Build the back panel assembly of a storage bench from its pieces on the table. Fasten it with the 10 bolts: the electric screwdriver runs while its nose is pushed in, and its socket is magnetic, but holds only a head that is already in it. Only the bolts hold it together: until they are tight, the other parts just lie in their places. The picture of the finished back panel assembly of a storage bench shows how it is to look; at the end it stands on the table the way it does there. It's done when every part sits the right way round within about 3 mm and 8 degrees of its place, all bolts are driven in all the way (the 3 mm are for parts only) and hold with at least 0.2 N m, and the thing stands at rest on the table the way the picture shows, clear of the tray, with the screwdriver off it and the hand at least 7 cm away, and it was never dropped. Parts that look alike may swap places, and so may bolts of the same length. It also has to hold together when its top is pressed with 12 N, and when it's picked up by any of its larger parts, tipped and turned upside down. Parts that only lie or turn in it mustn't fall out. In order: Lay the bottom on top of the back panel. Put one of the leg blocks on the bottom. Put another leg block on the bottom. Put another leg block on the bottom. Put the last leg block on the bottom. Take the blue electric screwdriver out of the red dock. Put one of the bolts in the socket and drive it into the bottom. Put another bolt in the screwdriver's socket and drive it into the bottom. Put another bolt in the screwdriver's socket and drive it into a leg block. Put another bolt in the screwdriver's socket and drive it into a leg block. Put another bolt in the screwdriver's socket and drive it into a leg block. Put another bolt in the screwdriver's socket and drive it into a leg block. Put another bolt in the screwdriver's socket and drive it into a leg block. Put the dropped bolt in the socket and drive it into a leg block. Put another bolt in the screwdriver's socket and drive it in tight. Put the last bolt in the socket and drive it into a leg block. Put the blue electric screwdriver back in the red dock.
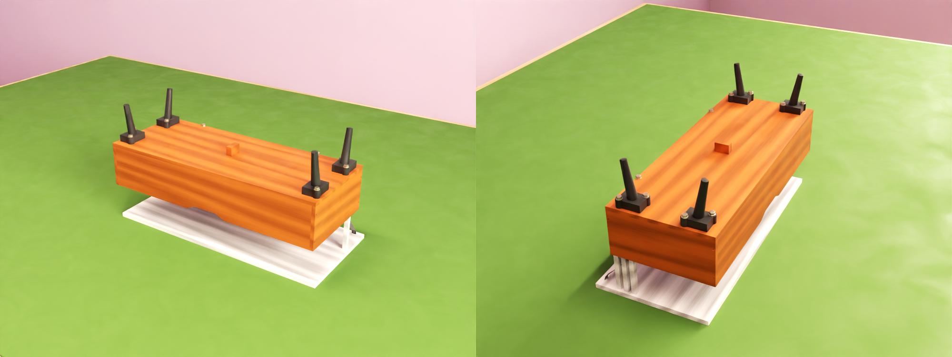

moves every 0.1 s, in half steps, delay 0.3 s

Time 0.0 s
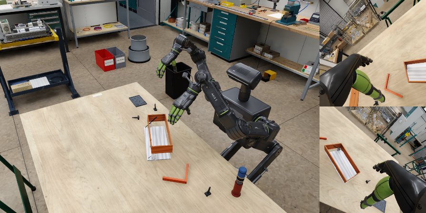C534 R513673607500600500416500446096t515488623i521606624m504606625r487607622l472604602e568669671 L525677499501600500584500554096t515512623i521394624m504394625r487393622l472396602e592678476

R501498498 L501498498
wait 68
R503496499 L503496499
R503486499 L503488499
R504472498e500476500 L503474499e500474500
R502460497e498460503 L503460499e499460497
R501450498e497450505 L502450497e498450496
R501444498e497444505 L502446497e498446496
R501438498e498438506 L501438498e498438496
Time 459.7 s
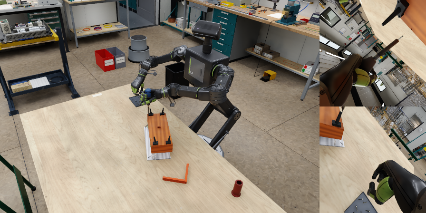C534 R462737645500600501439501420001t518535606i519559608m507543574r490540566l479539560e484712736 L473703563434511425573483434000t516457624i517447623m506458579r490462576l477464574e579669538

hold
hold
hold
hold
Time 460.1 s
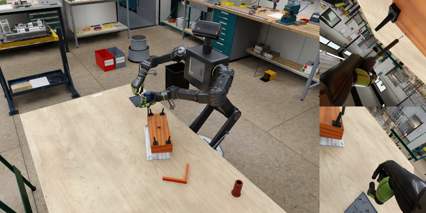C534 R462737645500600501439501420001t518535606i519559608m507543574r490540566l479539560e484712736 L473707563434511426573483433000t516457624i517447623m506458579r490462576l477464574e578672538

hold
hold
hold
hold
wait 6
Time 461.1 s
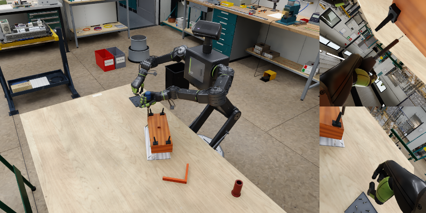C534 R462737645500600501439501420001t518535606i519559608m507543574r490540566l479539560e484712736 L473707563434511426573483433000t516457624i517447623m506458579r490462576l477464574e578672538

hold
hold
hold
hold
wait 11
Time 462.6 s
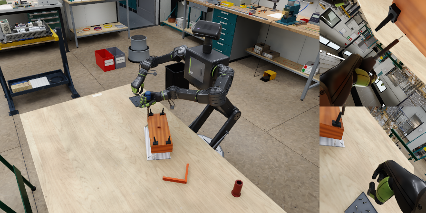C534 R462737645500600501439501420001t518535606i519559608m507543574r490540566l479539560e484712736 L473707563434511426573483433000t516457624i517447623m506458579r490462576l477464574e578672538

hold
hold
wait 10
L503494501
L502482499
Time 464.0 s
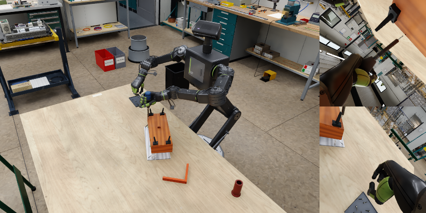C534 R462737645500600501439501420001t518535606i519559608m507543574r490540566l479539560e484712736 L473707563434511426573483433000t516457624i517447623m506458579r490462576l477464574e578672538

L502476499t501487495
L503494501
L503514501
L503512501500500500500
hold
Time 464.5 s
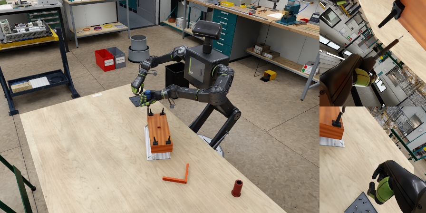C534 R462737645500600501439501420001t518535606i519559608m507543574r490540566l479539560e484712736 L473705563434511426573483433000t515457624i517447623m506458579r490462576l477464574e578671538

hold
hold
hold
hold
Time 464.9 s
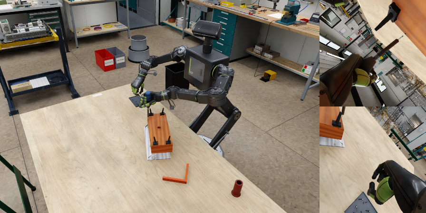C534 R462737645500600501439501420001t518535606i519559608m507543574r490540566l479539560e484712736 L473707563434510426573483433000t515457624i517447623m506458579r490462576l477464574e578672538

L502498499
hold
hold
hold
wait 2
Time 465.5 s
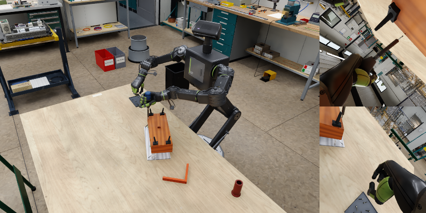C534 R462737645500600501439501420001t518535606i519559608m507543574r490540566l479539560e484712736 L473707563434510426573483433000t515457624i517447623m506458579r490462576l477464574e578672538

hold
Lt502487495
hold
hold
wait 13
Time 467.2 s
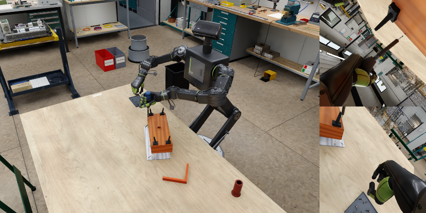C534 R462737645500600501439501420001t518535606i519559608m507543574r490540566l479539560e484712736 L473707563434510426573483433000t516457624i517447623m506458579r490462576l477464574e578672538

hold
hold
hold
hold
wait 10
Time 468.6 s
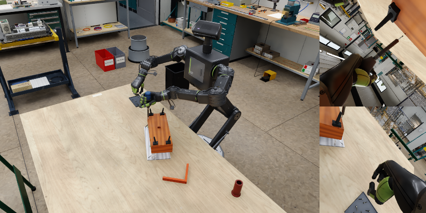C534 R462737645500600501439501420001t518535606i519559608m507543574r490540566l479539560e484712736 L473707563434510426573483433000t516457624i517447623m506458579r490462576l477464574e578672538

L503490501
L504474500
L514460492502498499500
L534452479502494499500
L554450465500490500500e551468488
L566454458500486500500
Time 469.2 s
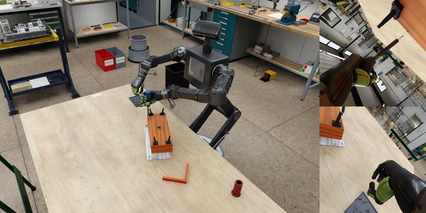C534 R462737645500600501439501420001t518535606i519559608m507543574r490540566l479539560e484712736 L474703562434511425573483434000t516457624i517447623m506458579r490462576l477464574e580670537

L571460455502486499500
L571466455502486499500
L571470455502484499500
L572474454500484500500e573494498
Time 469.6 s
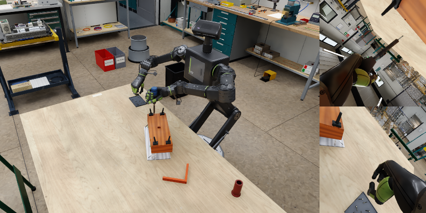C534 R462737645500600501439501420001t518535606i519559608m507543574r490540566l479539560e484711736 L485694555440510420578483439000t516457624i517447623m506458579r490462576l477463574e589665535

L570478457500486500500
L561482465502488499500
L549486473502490499500
L532490480500492500500
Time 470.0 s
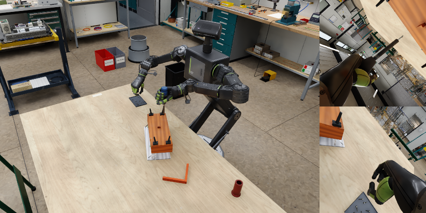C534 R462737645500600501439501420001t518535606i519559608m507543574r490540566l479539560e484712736 L501688544449510415584483448000t516457624i517447623m506458579r490462576l477463574e606664533

R501498502 L519492489500494500500
L510494497
hold
hold
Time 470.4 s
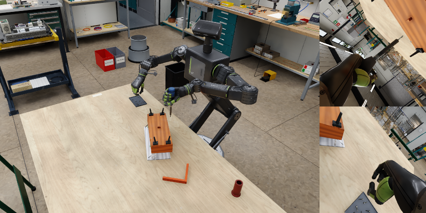C534 R462737645500600501439501420001t518535606i519559608m507543574r490540566l479539560e484712736 L511686538455510411587484454000t516457624i517447623m506458579r490462576l477463574e618665534

hold
hold
hold
hold
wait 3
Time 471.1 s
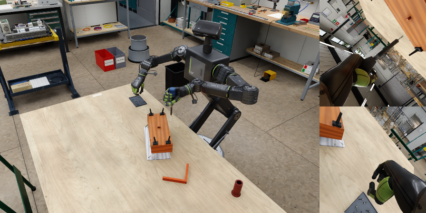C534 R462737645500600501439501420001t518535606i519559608m507543574r490540566l479539560e484712736 L511686538456510411587483454000t516457624i517447623m506458579r490462576l477463574e619666534

hold
hold
hold
hold
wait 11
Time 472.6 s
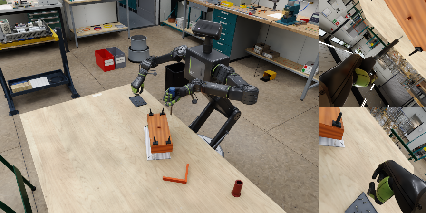C534 R462737645500600501439501420001t518535606i519559608m507543574r490540566l479539560e484712736 L511686538456510411587483454000t516457624i517447623m506458579r490462576l477463574e619666534

Lt501487495
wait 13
Lt502487495
hold
hold
hold
hold
hold
hold
hold
hold
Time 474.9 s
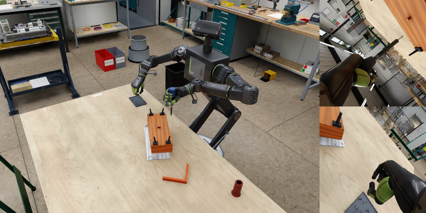C534 R462737645500600501439501420001t518535606i519559608m507543574r490540566l479539560e484712736 L511686538456510411587483454000t516457624i517447623m506458579r490462576l477463574e619666534

hold
hold
hold
hold
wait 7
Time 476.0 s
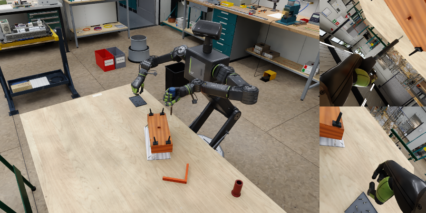C534 R462737645500600501439501420001t518535606i519559608m507543574r490540566l479539560e484712736 L511686538456510411587483454000t516457624i517447623m506458579r490462576l477463574e619666534

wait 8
L498484504
L494466509502502499500
L471468522502506499500
L441486541500512500500e436472499
L421508551500516500500
L417524553502516499500
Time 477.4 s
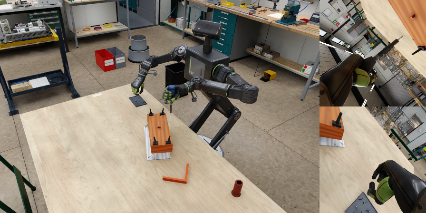C534 R462737645500600501439501420001t518535606i519559608m507543574r490540566l479539560e484712736 L510682539454511412587483453000t516457624i517447623m506458579r490462576l478463574e618664534

L422534552502516499500
L426542555501516502500e416512509
L429548553501516502500
L432552550502516499500
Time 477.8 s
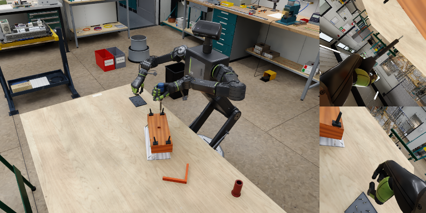C534 R462737645500600501439501420001t518535606i519559608m507543574r490540566l479539560e484712736 L492685550445511417581483444000t516457624i517447623m506458579r490462576l478463574e602660534

L448552538502512499500
L468554524500508500500
L487548513e479530504
L499536503
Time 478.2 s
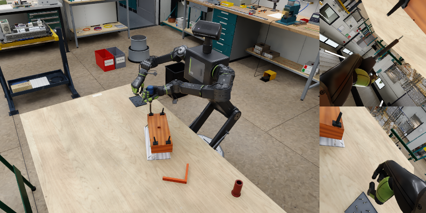C534 R462737645500600501439501420001t518535606i519559608m507543574r490540566l479539560e484712736 L474698562436511424574483435000t516457624i517447623m506458579r490462576l478463574e581667538

L504518500
L503506498502502499500
hold
L503496501
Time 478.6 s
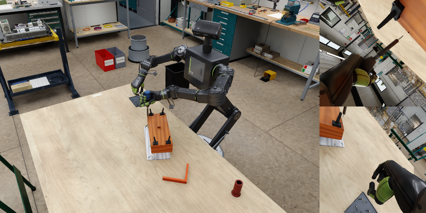C534 R462737645500600501439501420001t518535606i519559608m507543574r490540566l479539560e484712736 L472706563434510425573483434000t516457624i517447623m506458579r490462576l478463574e577672538

hold
hold
hold
hold
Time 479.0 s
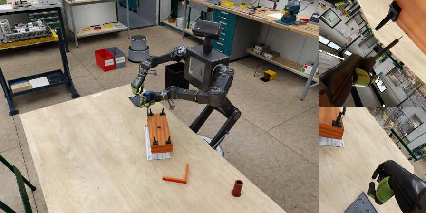C534 R462737645500600501439501420001t518535606i519559608m507543574r490540566l479539560e484712736 L472707563434511426572483433000t516457624i517447623m506458579r490462576l478463574e578673538

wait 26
L503498498
L506500494
L506502494
L505502497
L504502500
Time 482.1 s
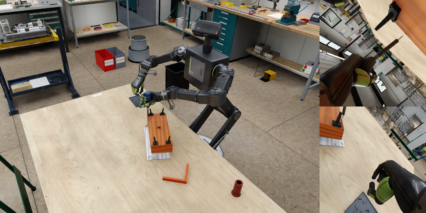C534 R462737645500600501439501420001t518535606i519559608m507543574r490540566l479539560e484712736 L472707563434511426572483433000t516457624i517447623m506458579r490462576l478463574e578673538

hold
L503502501
L504502500
L503502501
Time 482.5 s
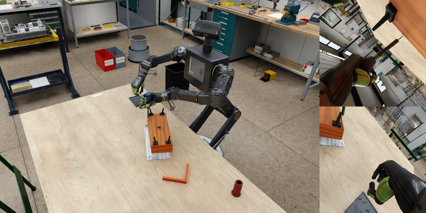C534 R462737645500600501439501420001t518535606i519559608m507543574r490540566l479539560e484712736 L473708562434511426572483433000t516457624i517447623m506458579r490462576l478463574e579673538

L501502502
hold
hold
hold
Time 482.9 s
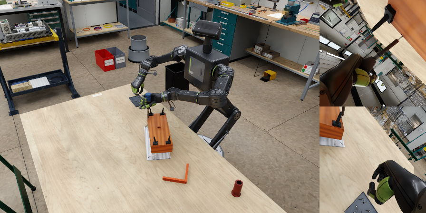C534 R462737645500600501439501420001t518535606i519559608m507543574r490540566l479539560e484712736 L473709562434511426572483433000t516457624i517447623m506458579r490462576l477463574e579674537

L503502501
hold
L503502501
hold
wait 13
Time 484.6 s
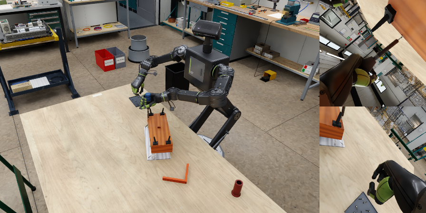C534 R462737645500600501439501420001t518535606i519559608m507543574r490540566l479539560e484712736 L473709562434511426572483433000t516457624i517447623m506458579r490462576l477463574e579674538

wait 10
L503500501
L504496502
L505494504
L503492505
L503492505
hold
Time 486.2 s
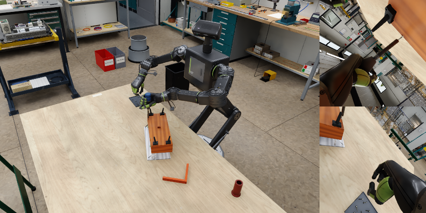C534 R462737645500600501439501420001t518535606i519559608m507543574r490540566l479539560e484712736 L473709562434511426572483433000t516457624i517447623m506458579r490462576l477463574e579674538

L504498502
L503500501
L503502501
L503502501
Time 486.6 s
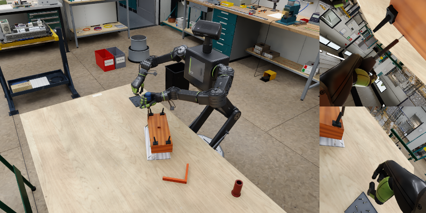C534 R462737645500600501439501420001t518535606i519559608m507543574r490540566l479539560e484712736 L473708563434511426572483433000t516457624i517447623m506458579r490462576l478463574e579674538

L503502501
hold
hold
hold
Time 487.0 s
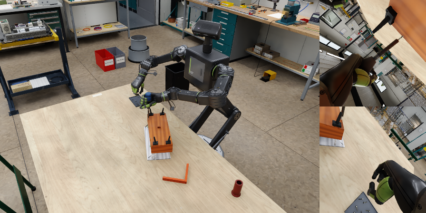C534 R462737645500600501439501420001t518535606i519559608m507543574r490540566l479539560e484712736 L473709563434511426572483433000t516457624i517447623m506458579r490462576l477463574e579674538

L503502501
hold
hold
hold
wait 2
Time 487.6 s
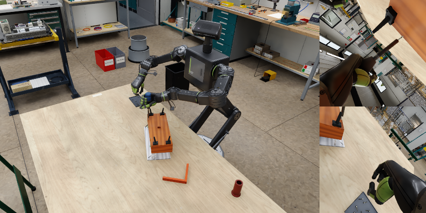C534 R462737645500600501439501420001t518535606i519559608m507543574r490540566l479539560e484712736 L473709563434511426572483433000t516457624i517447623m506458579r490462576l477463574e579674538

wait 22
L503498501
L503494501
L503492501
hold
L503492501
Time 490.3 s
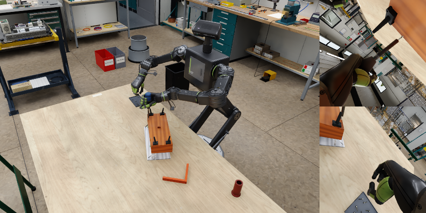C534 R462737645500600501439501420001t518535606i519559608m507543574r490540566l479539560e484712736 L473709563434511426572483433000t516457624i517447623m506458579r490462576l477463574e579674538

hold
L503496501
L501500502
L501502502e495498503
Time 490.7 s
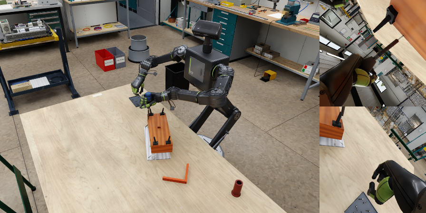C534 R462737645500600501439501420001t518535606i519559608m507543574r490540566l479539560e484712736 L473708563434511426572483433000t516457624i517447623m506458579r490462576l478463574e579674538

L503502501
hold
hold
hold
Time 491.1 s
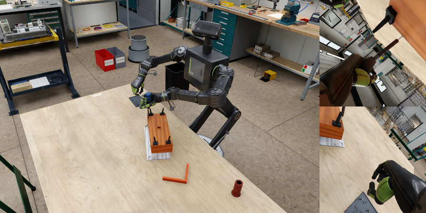C534 R462737645500600501440501420001t518535606i519559608m507543574r490540566l479539560e484713736 L473709563434511426572483433000t516457624i517447623m506458579r490462576l478463574e578674538

hold
hold
hold
hold
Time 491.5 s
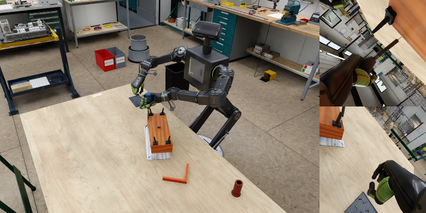C534 R462737645500600501439501420001t518535606i519559608m507543574r490540566l479539560e484713736 L473709563434510426572483433000t516457624i517447623m506458579r490462576l478463574e579674538

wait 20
L503498501
L503500501
L501504502
L501506502
L503506501
L503504501
